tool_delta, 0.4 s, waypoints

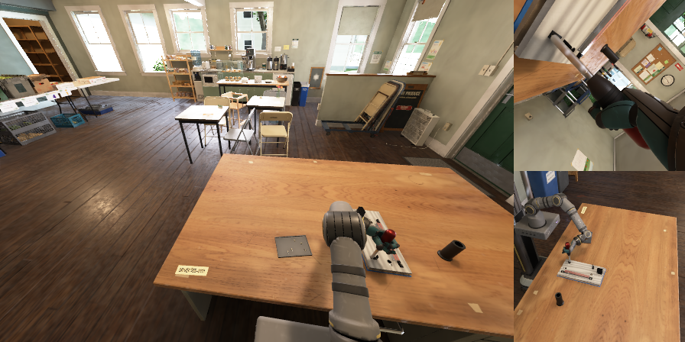R 486 587 306, 22 9 -97, 97 7 23, 0, tips 31 55 86, 16 30 60, 5 29 59. Base. Camera 733, 0 59 80, 100 0 0

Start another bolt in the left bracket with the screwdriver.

R498500500501497500500t498508494i501507483m500511487 B500500500
